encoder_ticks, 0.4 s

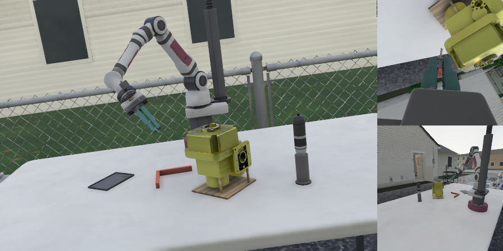R joints 45 31 101 35 75 73, 417 -158 969, 52 53 -67, -28 84 46, 6. Camera 1689 -28 1258, -97 -2 -23, 2 99 -14
2558,2395,3194,2442,2904,2877,6

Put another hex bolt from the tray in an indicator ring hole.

2496,2458,3164,2525,3061,2514,0
